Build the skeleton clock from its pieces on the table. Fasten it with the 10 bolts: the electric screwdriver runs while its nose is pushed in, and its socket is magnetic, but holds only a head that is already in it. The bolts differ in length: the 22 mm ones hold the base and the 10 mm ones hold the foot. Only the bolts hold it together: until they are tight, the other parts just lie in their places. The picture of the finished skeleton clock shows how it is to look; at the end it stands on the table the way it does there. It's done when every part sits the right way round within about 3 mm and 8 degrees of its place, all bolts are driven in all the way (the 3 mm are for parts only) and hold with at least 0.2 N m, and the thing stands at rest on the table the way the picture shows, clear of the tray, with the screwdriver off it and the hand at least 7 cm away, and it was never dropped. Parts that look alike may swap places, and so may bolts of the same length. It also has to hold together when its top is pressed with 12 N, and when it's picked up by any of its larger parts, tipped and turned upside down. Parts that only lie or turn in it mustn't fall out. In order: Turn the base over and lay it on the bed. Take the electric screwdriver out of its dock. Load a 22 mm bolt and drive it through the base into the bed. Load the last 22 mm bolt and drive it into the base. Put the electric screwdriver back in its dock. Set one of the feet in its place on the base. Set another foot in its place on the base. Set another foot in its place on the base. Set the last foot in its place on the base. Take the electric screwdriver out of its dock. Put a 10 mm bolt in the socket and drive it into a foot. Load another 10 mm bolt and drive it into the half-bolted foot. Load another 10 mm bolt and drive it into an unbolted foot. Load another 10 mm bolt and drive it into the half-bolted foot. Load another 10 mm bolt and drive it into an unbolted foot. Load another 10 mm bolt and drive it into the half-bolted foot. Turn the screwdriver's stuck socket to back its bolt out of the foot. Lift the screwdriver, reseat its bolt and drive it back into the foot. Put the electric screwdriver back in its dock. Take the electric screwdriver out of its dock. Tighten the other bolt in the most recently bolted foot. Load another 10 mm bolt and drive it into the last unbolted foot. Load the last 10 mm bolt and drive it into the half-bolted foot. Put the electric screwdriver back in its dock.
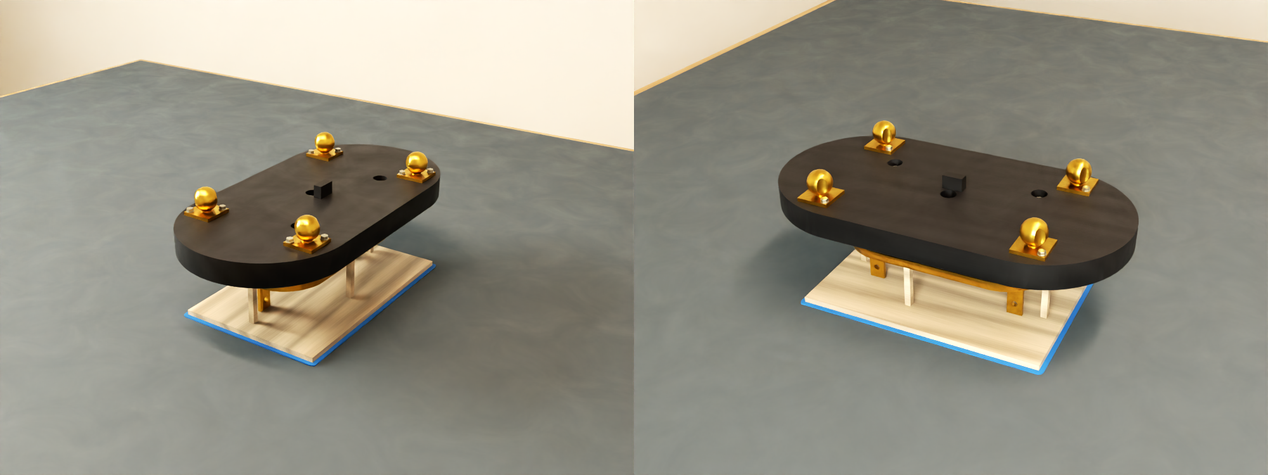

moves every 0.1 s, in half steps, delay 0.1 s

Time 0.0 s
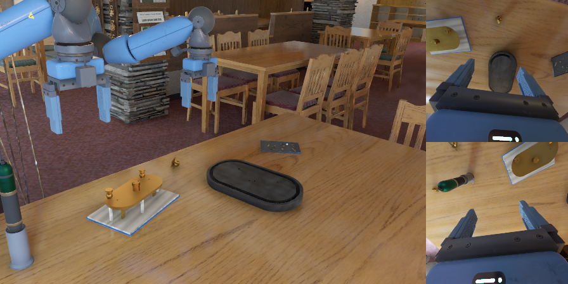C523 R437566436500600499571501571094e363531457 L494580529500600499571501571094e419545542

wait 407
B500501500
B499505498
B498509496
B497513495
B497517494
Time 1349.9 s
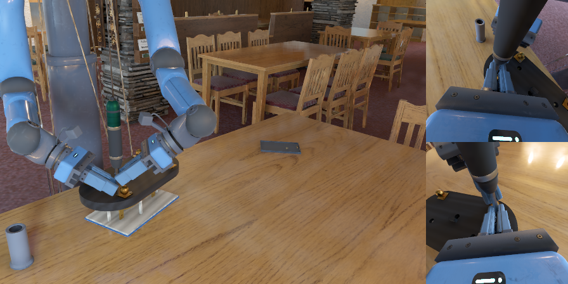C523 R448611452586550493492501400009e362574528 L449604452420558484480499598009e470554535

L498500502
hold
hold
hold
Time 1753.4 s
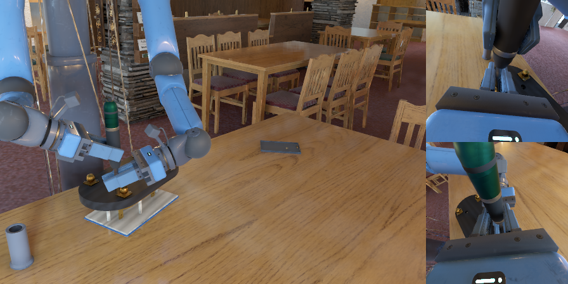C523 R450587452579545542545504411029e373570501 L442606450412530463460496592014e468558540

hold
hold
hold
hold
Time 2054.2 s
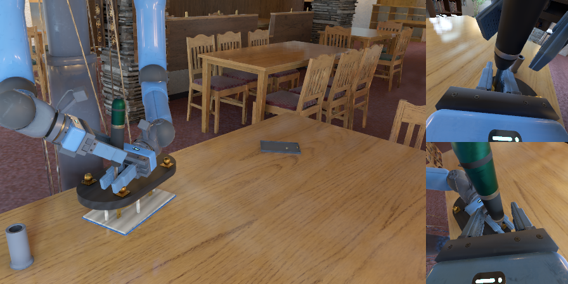C523 R450588454575553539546502411059e374570503 L444606446458523412409493542022e454573573

hold
hold
hold
hold
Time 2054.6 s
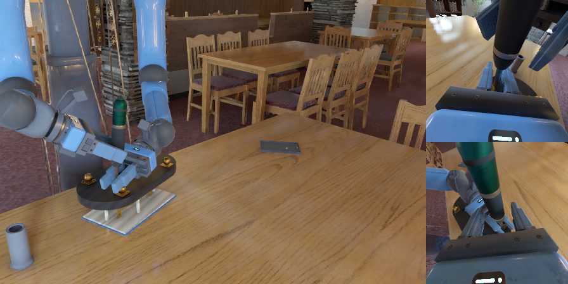C523 R450588454575553539546502411059e374570503 L444606446458523412409493542022e454573573

hold
L498500502500508500500
R498500502498500498500 L494500503498522500500
R498500502496500499500 L492498503498530498500
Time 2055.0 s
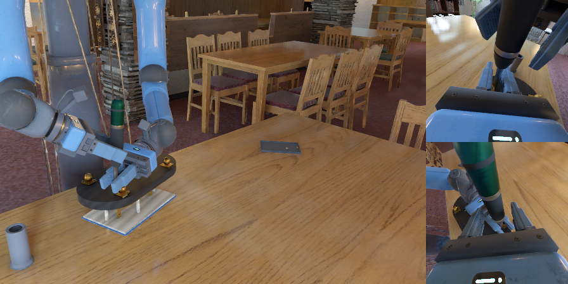C523 R450588454575553539546501411059e374570503 L444606446454523414411493546022e454573573

R498498500496500499500 L493500505498532498500
R498498500498500498500 L491500507498532498500
R498500502498500498500 L493498507498532498500
R500500502498500498500 L493498505498532498500
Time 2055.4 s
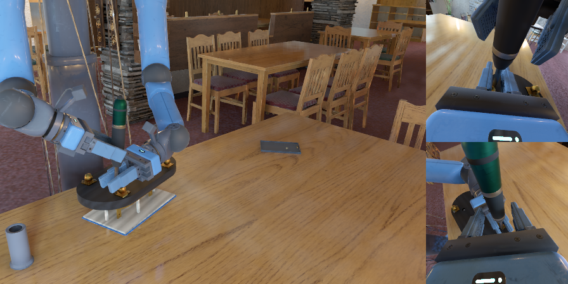C523 R450588455576553538546499411059e373570504 L442606448435521427425496566022e458570564

L493500505498532498500
L491500505498532498500
L493498505498532498500
L495500507498532498500
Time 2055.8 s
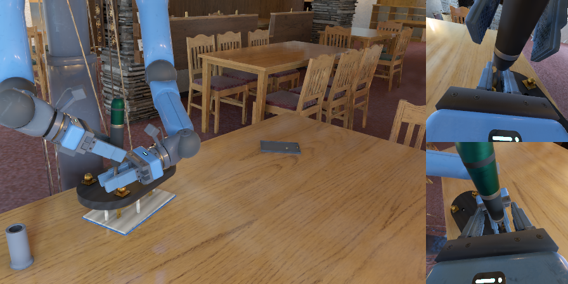C523 R450588455576553537545498411059e373571505 L440606449420521444443498582022e463566553

L497500507498532498500
L497498507498524498500
L499498504500512498500
hold
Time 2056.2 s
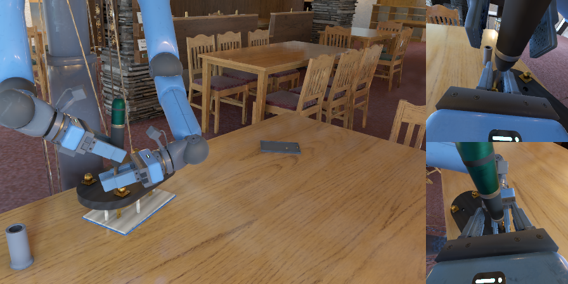C523 R450588455576553538546498411059e373571505 L440606450410521460460501592022e468558540

R498498502
hold
hold
hold
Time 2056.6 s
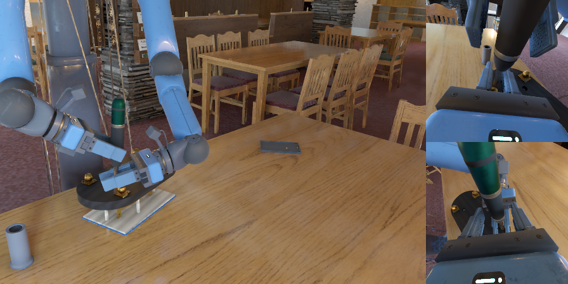C523 R450588455576553538546498411059e373571505 L440605450410521461460500592022e468557540

hold
hold
hold
hold
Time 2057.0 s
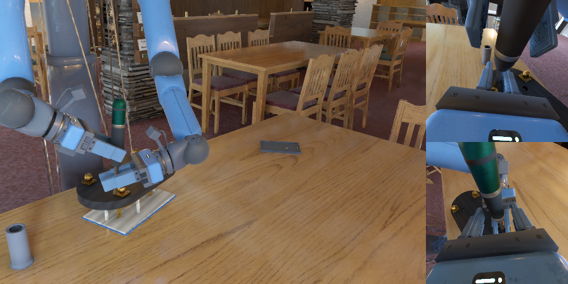C523 R450588455576553538546498411059e373571505 L440606450410521461460500592022e468557540

hold
hold
hold
hold
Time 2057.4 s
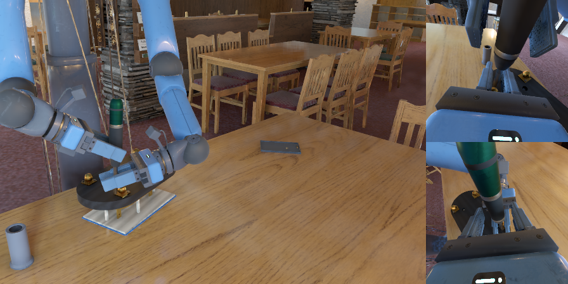C523 R450588455576553538546498411059e373571505 L440606450410521461460500592022e468557540

hold
hold
hold
hold
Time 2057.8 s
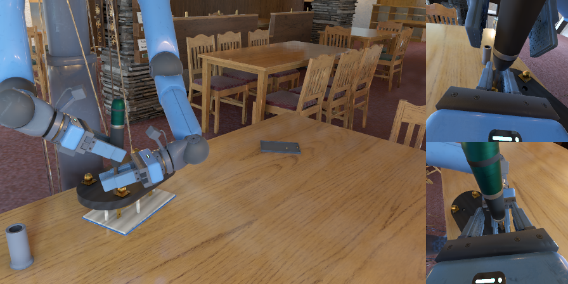C523 R450588455576553538546498411059e373571505 L440606450410521461460500592022e468557540

hold
hold
hold
hold
